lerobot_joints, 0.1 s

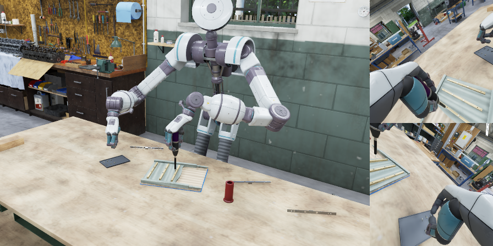R joints 41 40 -30 100 47 -65 0, 711 -231 854, 0 0 -100, 87 50 0, 0, tips 24 44 133, 27 73 136, 8 54 93. L joints 55 45 -48 115 38 -77 41, 666 154 947, -3 -1 -100, -98 21 3, 23, tips 19 -30 152, 33 -72 154, 6 -74 154. Torso joints 527. Base. Camera 1916 1053 1608, -78 -53 -33, -56 82 3
{"right_j1.pos": 41.4, "right_j2.pos": 39.6, "right_j3.pos": -29.9, "right_j4.pos": 100.0, "right_j5.pos": 46.8, "right_j6.pos": -64.6, "right_j7.pos": 0.1, "right_grip.pos": 0, "right_thumb_x.pos": 24.1, "right_thumb_y.pos": 43.9, "right_thumb_z.pos": 133.1, "right_index_x.pos": 27.1, "right_index_y.pos": 72.9, "right_index_z.pos": 135.6, "right_middle_x.pos": 8.4, "right_middle_y.pos": 54.3, "right_middle_z.pos": 92.6, "left_j1.pos": 55.3, "left_j2.pos": 44.9, "left_j3.pos": -47.9, "left_j4.pos": 115.4, "left_j5.pos": 37.6, "left_j6.pos": -77.1, "left_j7.pos": 41.4, "left_grip.pos": 19, "left_thumb_x.pos": 19.3, "left_thumb_y.pos": -30.4, "left_thumb_z.pos": 152.2, "left_index_x.pos": 32.9, "left_index_y.pos": -72.5, "left_index_z.pos": 154.0, "left_middle_x.pos": 6.1, "left_middle_y.pos": -74.4, "left_middle_z.pos": 154.1, "t1.pos": 526.8, "forward.pos": 0.0, "left.pos": 0.0, "turn_left.pos": 0.0}

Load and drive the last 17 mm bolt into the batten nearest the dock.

{"right_j1.pos": 41.3, "right_j2.pos": 39.6, "right_j3.pos": -29.9, "right_j4.pos": 100.1, "right_j5.pos": 46.8, "right_j6.pos": -64.6, "right_j7.pos": 0.1, "right_grip.pos": 0, "right_thumb_x.pos": 24.2, "right_thumb_y.pos": 44.0, "right_thumb_z.pos": 133.1, "right_index_x.pos": 27.0, "right_index_y.pos": 72.1, "right_index_z.pos": 135.6, "right_middle_x.pos": 8.0, "right_middle_y.pos": 54.5, "right_middle_z.pos": 92.9, "left_j1.pos": 55.2, "left_j2.pos": 45.0, "left_j3.pos": -47.3, "left_j4.pos": 115.3, "left_j5.pos": 38.6, "left_j6.pos": -76.4, "left_j7.pos": 41.4, "left_grip.pos": 7, "left_thumb_x.pos": 20.9, "left_thumb_y.pos": -66.5, "left_thumb_z.pos": 139.3, "left_index_x.pos": 30.7, "left_index_y.pos": -58.9, "left_index_z.pos": 149.0, "left_middle_x.pos": 7.0, "left_middle_y.pos": -54.0, "left_middle_z.pos": 144.0, "t1.pos": 526.9, "forward.pos": 0.0, "left.pos": 0.1, "turn_left.pos": 0.0}
